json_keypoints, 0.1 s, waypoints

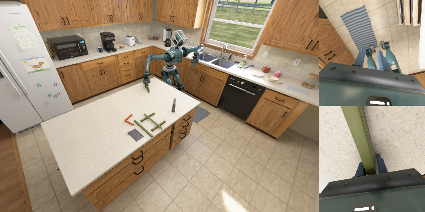R 79 -719 25, 0 0 -100, -47 -88 0, 26. L 429 -30 282, 0 0 -100, -57 -82 0, 34. Base. Camera 1525 -1949 1183, -53 57 -63, 71 71 4
{"right": {"points": [79.4, -719.0, 145.1, 90.0, -698.8, 25.0, 68.4, -739.9, 25.2]}, "left": {"points": [429.1, -29.6, 402.2, 413.9, -52.1, 282.2, 445.0, -7.8, 282.2]}, "base": [0.0, 0.0, 0.000]}

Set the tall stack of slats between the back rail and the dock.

{"right": {"points": [79.0, -719.1, 137.0, 89.8, -698.8, 16.9, 68.6, -740.1, 17.0]}, "left": {"points": [429.8, -29.7, 402.0, 414.4, -52.2, 282.0, 445.6, -7.9, 281.9]}, "base": [-0.2, 0.0, 0.000]}
